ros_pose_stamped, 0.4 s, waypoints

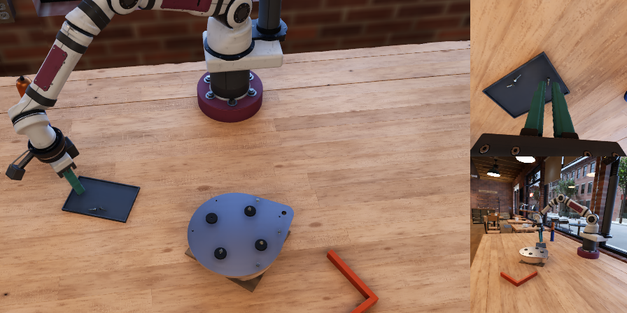R 264 -372 33, -8 12 -99, -84 -54 0, 10. Camera 985 -111 954, -64 8 -77, 12 99 0
pose: {position: {x: 0.2641, y: -0.3717, z: 0.0327}, orientation: {x: -0.876, y: 0.477, z: 0.063, w: 0.035}}
gripper: {position: 0.0099}

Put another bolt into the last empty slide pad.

pose: {position: {x: 0.2642, y: -0.3703, z: 0.0158}, orientation: {x: -0.884, y: 0.462, z: 0.064, w: 0.034}}
gripper: {position: 0.0100}
